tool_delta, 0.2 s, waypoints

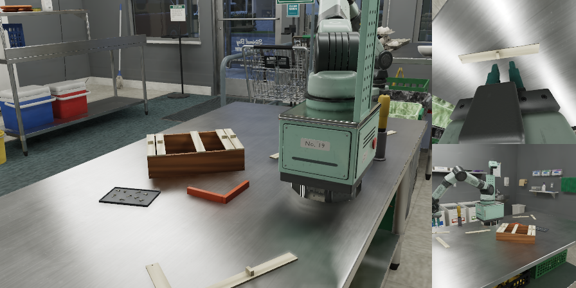R 602 431 1590, 0 100 -1, -82 -1 -57, 24. Camera 513, -1 31 95, 100 3 0

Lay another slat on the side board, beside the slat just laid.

R503491529501499502500
